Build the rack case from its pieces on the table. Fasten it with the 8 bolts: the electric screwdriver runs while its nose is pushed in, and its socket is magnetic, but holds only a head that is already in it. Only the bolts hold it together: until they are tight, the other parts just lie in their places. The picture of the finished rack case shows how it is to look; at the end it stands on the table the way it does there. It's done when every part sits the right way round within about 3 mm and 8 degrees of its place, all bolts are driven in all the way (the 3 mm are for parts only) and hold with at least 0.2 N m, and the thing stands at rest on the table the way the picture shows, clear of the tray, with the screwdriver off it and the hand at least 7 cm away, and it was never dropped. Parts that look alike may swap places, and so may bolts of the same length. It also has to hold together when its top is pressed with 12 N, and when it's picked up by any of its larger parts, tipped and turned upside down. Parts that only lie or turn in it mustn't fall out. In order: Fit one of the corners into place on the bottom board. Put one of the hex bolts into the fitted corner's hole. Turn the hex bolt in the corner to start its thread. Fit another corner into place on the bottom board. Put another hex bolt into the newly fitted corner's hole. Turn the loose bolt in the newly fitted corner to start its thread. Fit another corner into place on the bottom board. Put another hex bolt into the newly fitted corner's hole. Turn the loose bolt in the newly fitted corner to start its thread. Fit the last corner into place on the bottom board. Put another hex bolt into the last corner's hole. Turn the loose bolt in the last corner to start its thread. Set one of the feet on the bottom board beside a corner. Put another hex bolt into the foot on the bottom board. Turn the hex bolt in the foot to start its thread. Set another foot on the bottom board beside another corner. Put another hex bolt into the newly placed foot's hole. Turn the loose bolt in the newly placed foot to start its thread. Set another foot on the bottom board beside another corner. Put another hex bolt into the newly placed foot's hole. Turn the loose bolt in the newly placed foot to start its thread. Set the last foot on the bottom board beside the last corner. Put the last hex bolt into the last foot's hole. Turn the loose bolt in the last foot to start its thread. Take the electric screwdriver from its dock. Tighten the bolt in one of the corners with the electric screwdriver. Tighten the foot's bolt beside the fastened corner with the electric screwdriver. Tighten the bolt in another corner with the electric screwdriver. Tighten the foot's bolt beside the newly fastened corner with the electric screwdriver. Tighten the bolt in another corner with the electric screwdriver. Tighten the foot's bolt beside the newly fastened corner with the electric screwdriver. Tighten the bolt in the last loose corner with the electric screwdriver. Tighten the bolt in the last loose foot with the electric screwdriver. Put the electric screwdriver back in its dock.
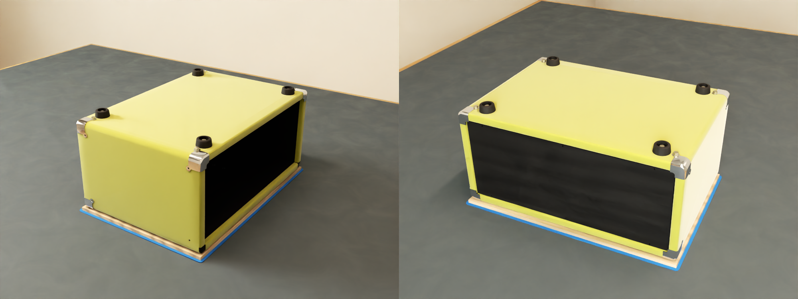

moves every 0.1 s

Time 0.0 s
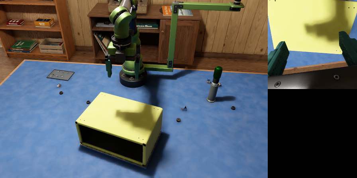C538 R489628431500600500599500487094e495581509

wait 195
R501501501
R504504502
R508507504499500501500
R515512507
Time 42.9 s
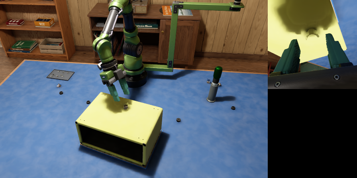C538 R487658436532591473565500576049e489577521

hold
R500500500
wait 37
R500501500500500500490
R501505498500499500500
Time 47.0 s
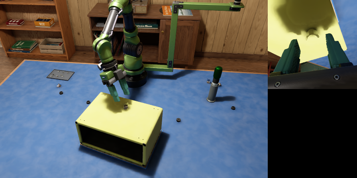C538 R487659436532591473565500576049e489577521

R503511496500497500500
R504514495500496500500
R503515496500496500500
R503513497500497500500
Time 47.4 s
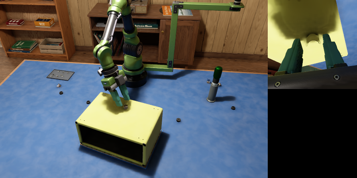C538 R488665434533591475561500579039e487579517

R503510498
R502506499
R500503499
hold
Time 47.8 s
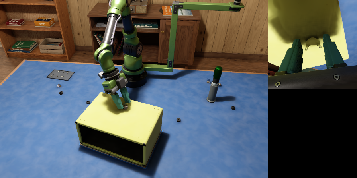C538 R489667434533591475560500580039e486579516

R500501500
R500500500500500500489
R500500500
hold
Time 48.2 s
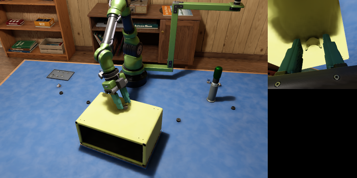C538 R489667434533591475560500580039e486579515

hold
hold
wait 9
R500499500
R500496500
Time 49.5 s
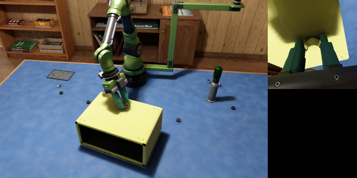C538 R489667434533591475560500580030e486579516

R500493500500499502500
R500490500499498507500
R500488500499496512500
R499490500500493520500
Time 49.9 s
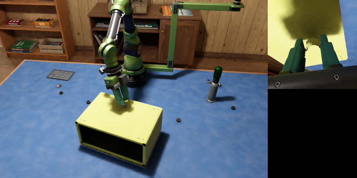C538 R489663434522595476556508582030e489578518

R499495500501491526500
R499498499501490529500
R500500499502489529500
R500501500504489529500
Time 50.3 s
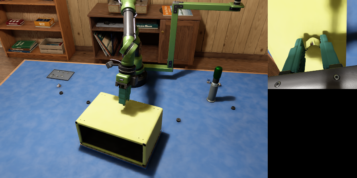C538 R489662433484597479535525590030e494578518

R499501500505489530500
R499500499507489531500
R500499499508490532500
R500498499510490533500
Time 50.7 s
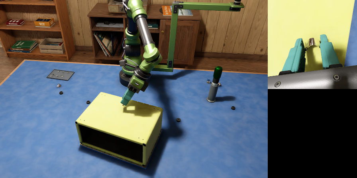C538 R489662433449585484511525596030e499580511

R501499499512491534500
R501501499513492532500
R501504499512494528500
R501508500509497520500e516517476
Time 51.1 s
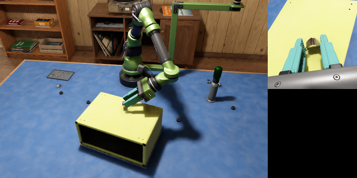C538 R489663433416553490491504599030e508587498

R500511500505498512500
R499509500503499506500
R500506500
R501503500
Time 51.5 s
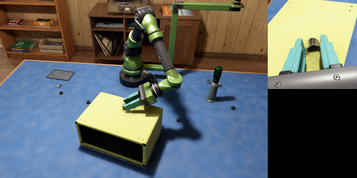C538 R489666433412546491490500599030e511591492

R500501500500500500507
hold
hold
hold
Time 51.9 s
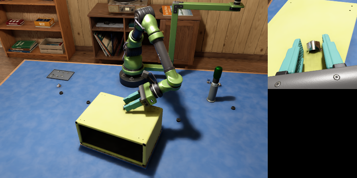C538 R489666433412546491490500599037e511592492

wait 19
R501499500
R503497500499500500500
R505493500498502499500
R507488500494504498500
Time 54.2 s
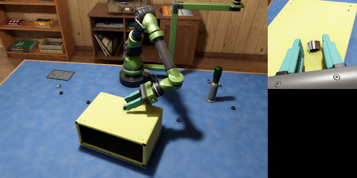C538 R491664433412547492492502600037e511591493

R508484501488509498500
R506481501479516497500
R503481501471523495497
R500483501467527495507
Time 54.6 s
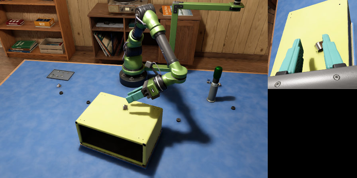C538 R493656433413550498519536591037e512590495

R498487500465530496500
R498491499464531497500
R498494499463532497500
R498497499464532498500
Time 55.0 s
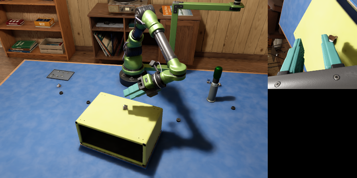C538 R492652433417555508551570550034e512590494

R499499500465533500500
R499501500466534501500
R499502500466534501500
R499502500467535502500e494504493
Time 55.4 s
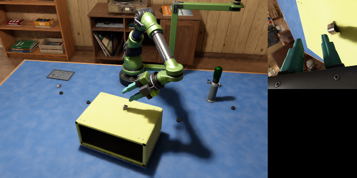C538 R492653433424562520556578471034e511592491

R500501500468536503500
R500501500469537504500
R500502500470537505500
R500503499471538506500
